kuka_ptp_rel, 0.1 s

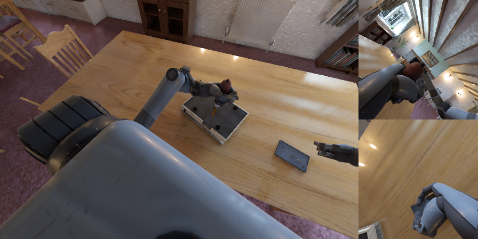R joints 19 44 1 77 74 -86 68, 581 -372 112, -6 90 -43, 46 -36 -82, 3, tips 17 32 108, 25 60 109, 6 44 75, -13 41 67. L joints -5 14 -3 130 99 -73 34, 395 22 313, -51 -86 5, -86 50 -3, 0, tips 38 -57 105, 24 -36 71, 6 -35 71, -12 -31 65. Torso joints 675. Base. Head 35 62. Camera 103 36 650, 38 27 -88, 57 -82 0

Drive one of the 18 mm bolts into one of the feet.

R: PTP_REL {A1 -2.79, A2 0.93, A3 -1.73, A4 4.69, A5 -5.27, A6 2.73, A7 0.49}
R: GRIP(3.2)
L: PTP_REL {A1 2.41, A2 -0.34, A3 -3.37, A4 -1.53, A5 -1.11, A6 1.11, A7 0.34}
